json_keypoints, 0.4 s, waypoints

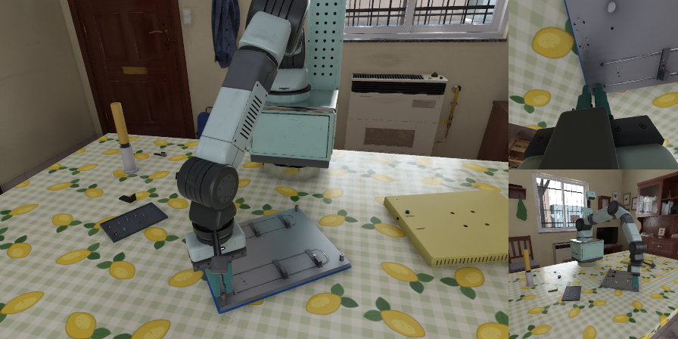R 585 -41 801, 0 1 -100, -60 80 1, 11. Camera 1001 154 1282, -85 -25 -46, -26 96 -4
{"arm": {"points": [585.2, -42.0, 921.0, 594.3, -53.8, 800.9, 575.6, -28.9, 801.1]}}

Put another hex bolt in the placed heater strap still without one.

{"arm": {"points": [585.1, -42.0, 920.0, 596.7, -56.9, 799.9, 573.1, -25.7, 800.1]}}
